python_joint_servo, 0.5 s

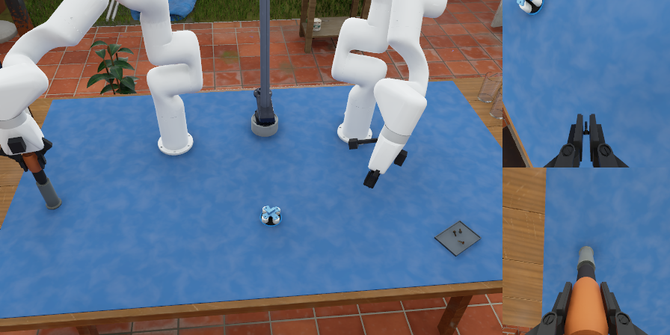R joints 8 -2 -63 125 -3 56 -63, 315 -702 190, 0 0 -100, -17 98 0, 38. L joints 26 -23 -25 163 12 29 -126, 389 279 111, 15 -27 -95, -86 43 -26, 8. Camera 1237 -154 1045, -70 6 -71, 8 100 0
right.servo_j([0.147, -0.042, -1.107, 2.177, -0.046, 0.983, -1.108])
right.gripper.move(0.038)
left.servo_j([0.453, -0.399, -0.443, 2.843, 0.209, 0.505, -2.206])
left.gripper.move(0.008)

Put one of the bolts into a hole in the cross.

right.servo_j([0.147, -0.043, -1.107, 2.178, -0.048, 0.983, -1.107])
right.gripper.move(0.028)
left.servo_j([0.363, -0.363, 0.199, 2.870, -0.126, 0.373, -1.574])
left.gripper.move(0.000)
